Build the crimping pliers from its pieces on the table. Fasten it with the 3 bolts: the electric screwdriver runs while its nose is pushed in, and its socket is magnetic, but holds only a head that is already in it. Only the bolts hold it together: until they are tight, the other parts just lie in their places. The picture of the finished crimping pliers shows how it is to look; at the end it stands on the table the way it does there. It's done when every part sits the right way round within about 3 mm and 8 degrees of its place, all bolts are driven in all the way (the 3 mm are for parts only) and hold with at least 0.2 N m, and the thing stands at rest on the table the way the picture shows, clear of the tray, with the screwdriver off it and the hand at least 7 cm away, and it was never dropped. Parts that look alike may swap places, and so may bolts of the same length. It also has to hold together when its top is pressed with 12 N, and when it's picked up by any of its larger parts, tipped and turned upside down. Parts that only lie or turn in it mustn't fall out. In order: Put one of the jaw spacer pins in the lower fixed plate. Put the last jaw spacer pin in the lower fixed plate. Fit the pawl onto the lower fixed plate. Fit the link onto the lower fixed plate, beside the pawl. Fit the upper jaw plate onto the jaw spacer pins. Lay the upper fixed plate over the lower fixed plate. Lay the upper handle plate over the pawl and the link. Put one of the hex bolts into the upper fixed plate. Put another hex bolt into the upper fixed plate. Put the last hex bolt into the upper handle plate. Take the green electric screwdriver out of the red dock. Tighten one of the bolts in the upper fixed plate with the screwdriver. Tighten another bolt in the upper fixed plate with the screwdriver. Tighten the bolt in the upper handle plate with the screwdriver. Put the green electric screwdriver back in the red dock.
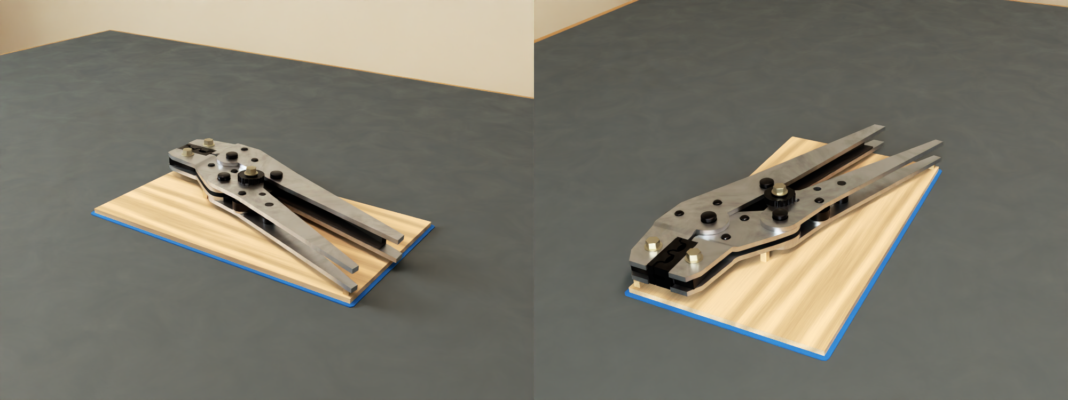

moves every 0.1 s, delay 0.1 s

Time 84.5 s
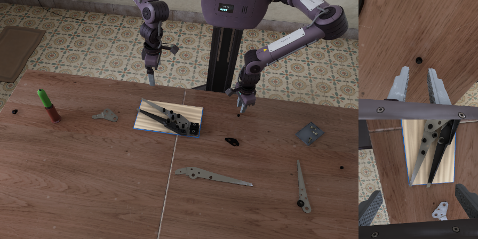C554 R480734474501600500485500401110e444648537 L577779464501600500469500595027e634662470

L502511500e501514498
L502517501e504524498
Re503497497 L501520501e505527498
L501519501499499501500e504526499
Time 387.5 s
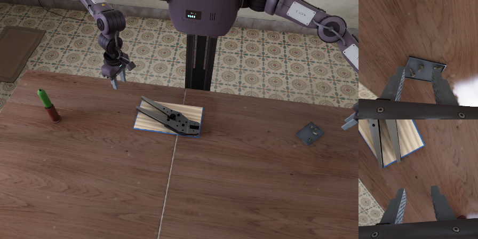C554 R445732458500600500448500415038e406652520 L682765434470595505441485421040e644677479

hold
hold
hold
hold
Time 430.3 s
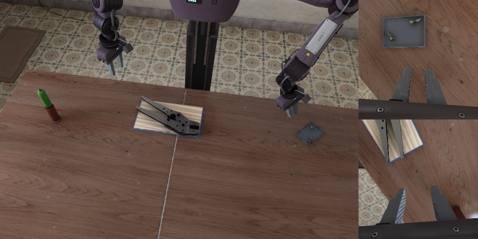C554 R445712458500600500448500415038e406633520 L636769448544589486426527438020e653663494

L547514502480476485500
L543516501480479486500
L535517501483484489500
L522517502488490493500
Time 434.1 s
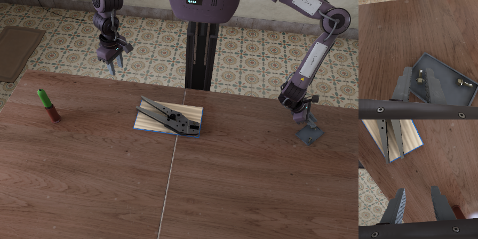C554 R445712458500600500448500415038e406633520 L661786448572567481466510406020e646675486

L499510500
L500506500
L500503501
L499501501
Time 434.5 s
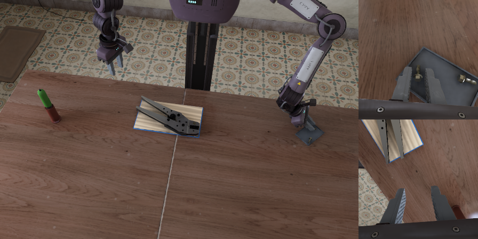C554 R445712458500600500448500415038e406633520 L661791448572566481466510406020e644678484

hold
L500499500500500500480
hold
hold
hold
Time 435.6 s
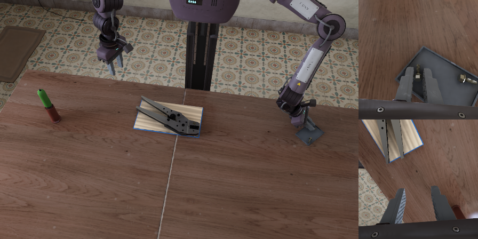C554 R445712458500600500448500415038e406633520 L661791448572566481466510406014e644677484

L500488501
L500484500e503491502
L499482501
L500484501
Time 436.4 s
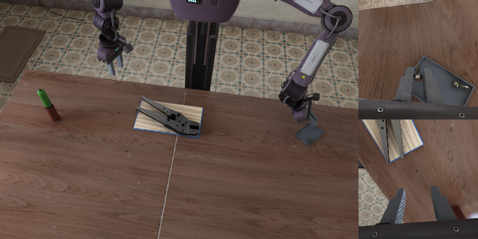C554 R445712458500600500448500415038e406633520 L660781448572566481466510406014e648672488

hold
hold
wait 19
L496497501500500501500
L490495501500500503500
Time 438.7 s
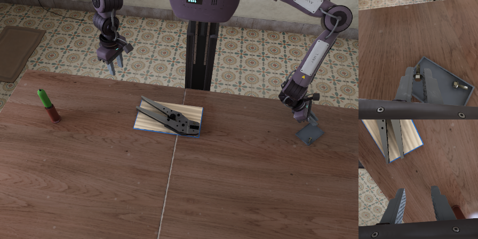C554 R445712458500600500448500415038e406633520 L660781448572567481466510406014e648672488

L481490501501499505500
L471484500501499508500
L463479498501499511500
L456476497501498513500
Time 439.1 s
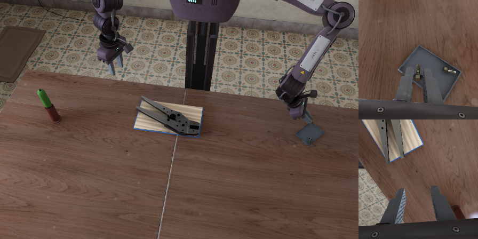C554 R445712458500600500448500415038e406633520 L648774447563576482466507406014e649669489

L452475497502498514500
L451474497502498514500e497491492
L449476496502498515500e494488487
L446481495503498515500e490486482
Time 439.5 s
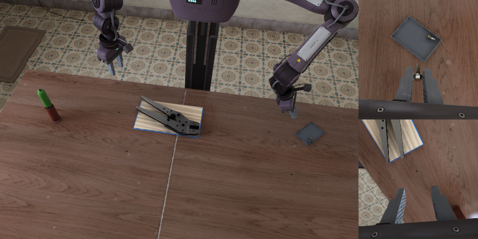C554 R445712458500600500448500415038e406633520 L626764446545588486468502405014e649664487

Re501498498 L445488495503498515500e487485478
L443495495503498516500e486488478
L443497497503498517500
L442497497503498517500
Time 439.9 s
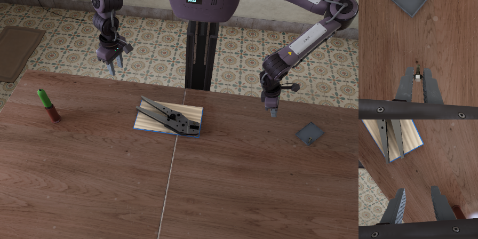C554 R445711458500600500448500415038e406632520 L601760443523597492470499404014e643660479

L442499498503498517500e487502485
L440499497503497517500
L441500496503498517500
L443501496503498517500
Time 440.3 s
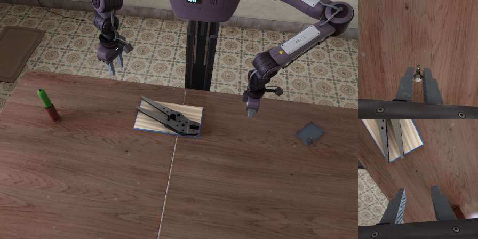C554 R445712458500600500448500415038e406632520 L574760442499600497474497403014e637662472

L444504496503498517500
L444508496504498517500
L443512496504497517500
L444514496503497516500
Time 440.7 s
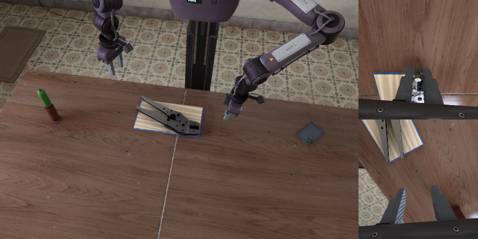C554 R445712458500600500448500415038e406632520 L549763440474596503479497402014e630669467

L446515497503498515500
L450516497503498514500
L460518498503498512500e480519493
L473519498502499509500
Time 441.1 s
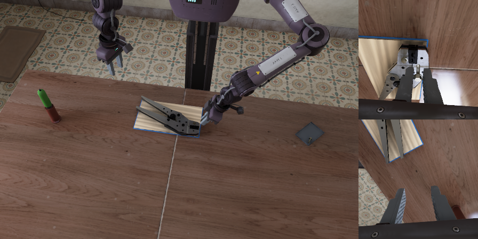C554 R444712458500600500448500415038e406633520 L527771439454589507482499402014e620678464

L486518499500500505500
L496516501500500502500
L501513502
L501510501
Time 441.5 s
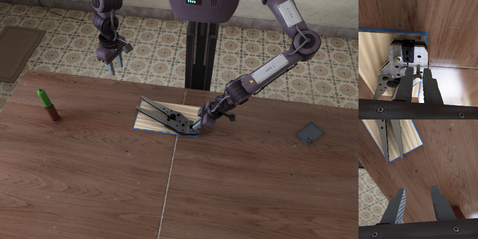C554 R445712458500600500448500415038e406633520 L523778439450586508482499402014e617683464

L501505500
hold
L501500501
hold
hold
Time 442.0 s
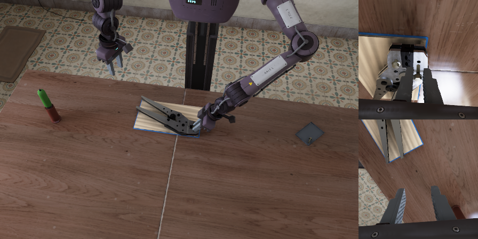C554 R444712458500600500448500415038e406633520 L523780438450586508482499402014e616684464

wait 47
L500500501
L500501501
L500501501
L500502501
L500502500
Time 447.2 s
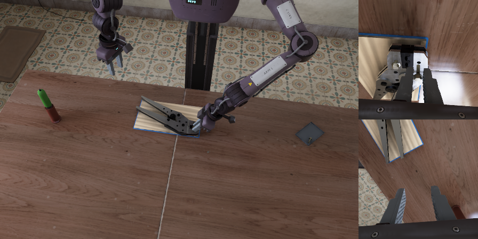C554 R444712458500600500448500415038e406633520 L522780438450586508482499402014e616684464

L500501500
L500500501
L500500501
L501501501
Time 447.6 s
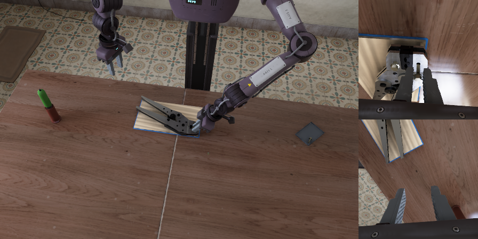C554 R444712458500600500448500415038e406633520 L522781438450586508482499402014e615684463

L501501500
hold
L501501501
L501502501
L501503501
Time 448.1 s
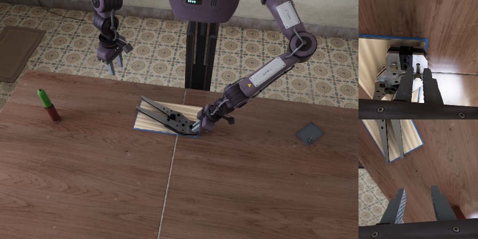C554 R444712458500600500448500415038e406633520 L522781438450586508482499402014e615685464

L501499501
hold
hold
hold
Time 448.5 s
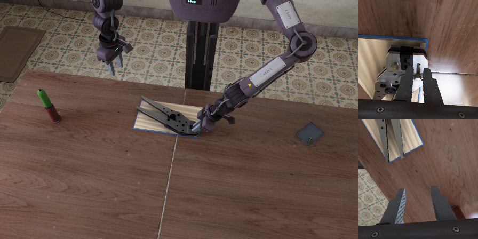C554 R444712458500600500448500415038e406633520 L522781438450586508482499402014e615685464

hold
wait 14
L501500500
L502501500
L502502501
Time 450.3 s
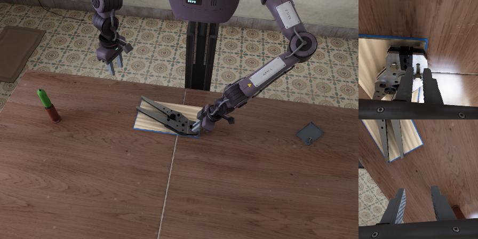C554 R444712458500600500448500415038e406633520 L522781438450586508482499402014e615685464

L502503501
hold
L502502502
hold
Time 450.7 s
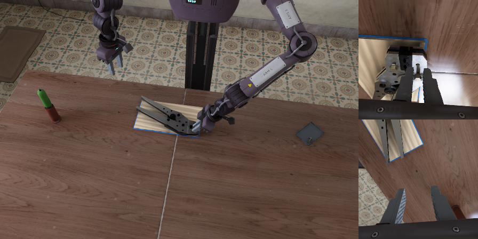C554 R444712458500600500448500415038e406633520 L522781438450586508482499402014e615685464

L501501502
hold
L500501501
hold
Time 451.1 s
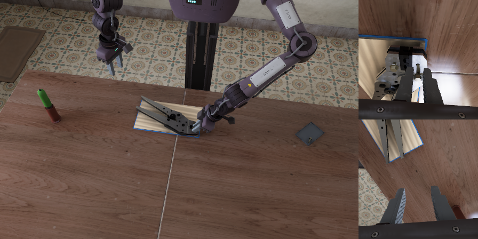C554 R444712458500600500448500415038e406633520 L522781438450586508482499402014e615685464

L501500500
hold
L502501500
hold
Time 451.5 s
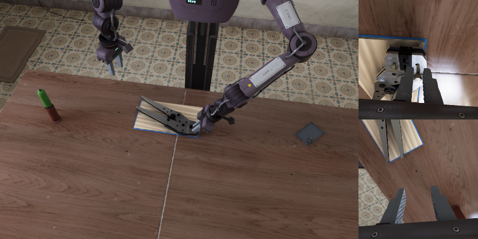C554 R444712458500600500448500415038e406633520 L522781438450586508482499402014e615685464

L503501501
L503501502
hold
L501501502
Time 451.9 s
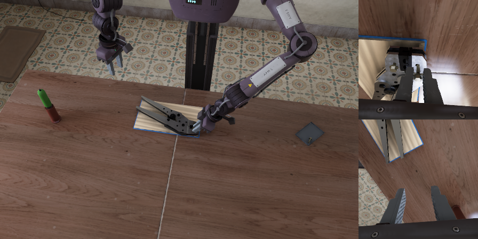C554 R444712458500600500448500415038e406633520 L523781438450586508482499402014e615685464

L500501502
hold
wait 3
Le501536521
hold
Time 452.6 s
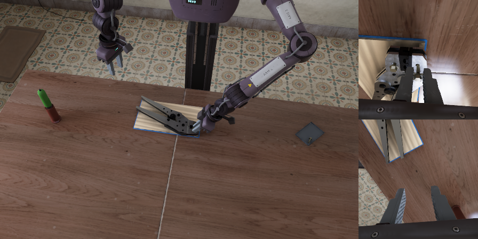C554 R444712458500600500448500415038e406633520 L522781438450586508482498402014e616690467

hold
hold
hold
hold
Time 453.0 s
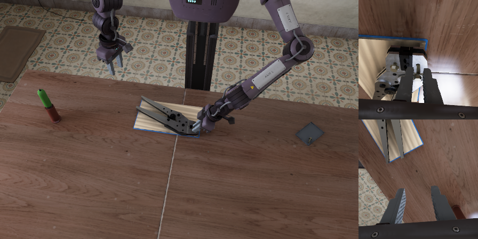C554 R444712458500600500448500415038e406633520 L522781438450586508482499402014e616694469

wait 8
L502501501
L503501502
L503501502
hold
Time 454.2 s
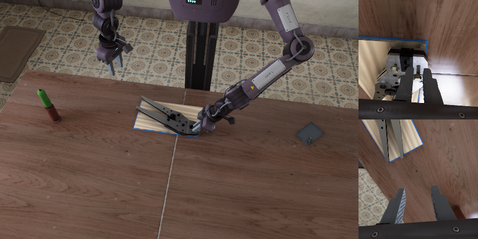C554 R444712458500600500448500415038e406633520 L523782438450586508482499402014e617694470

hold
L502500502
L501500502
hold
L500500501
L500500500
L501500499
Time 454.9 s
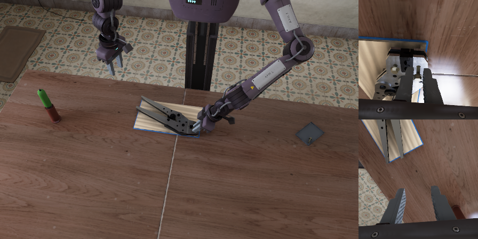C554 R444712458500600500448500415038e406633520 L523782438450586508482499402014e616694469

hold
L502500499
L503500500
L504501501
L504502501
